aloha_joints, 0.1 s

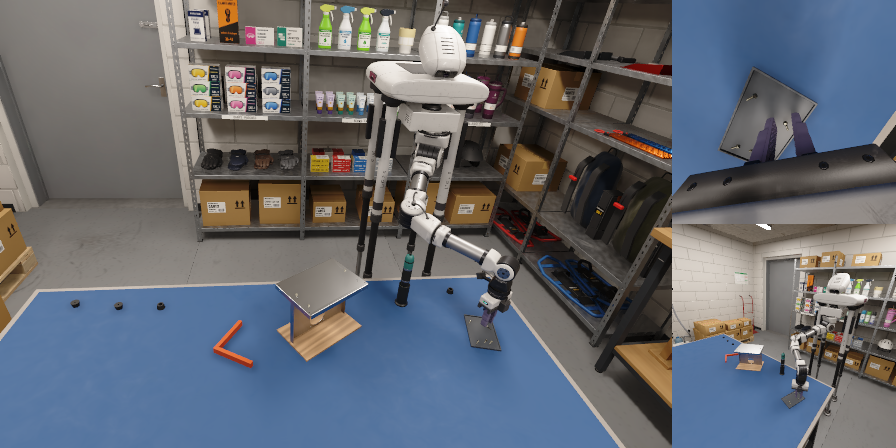R joints 31 73 -92 76 -106 85 -162, 821 90 788, -1 -1 -100, -48 87 0, 22. Torso joints 686. Base. Camera 1730 -591 1700, -86 13 -50, 11 99 7
[0.537, 1.268, -1.605, 1.332, -1.858, 1.481, -2.831, 0.20, 0.686, 0.000, 0.000, 0.000]

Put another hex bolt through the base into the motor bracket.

[0.537, 1.261, -1.607, 1.326, -1.862, 1.471, -2.814, 0.12, 0.686, 0.000, 0.000, 0.000]
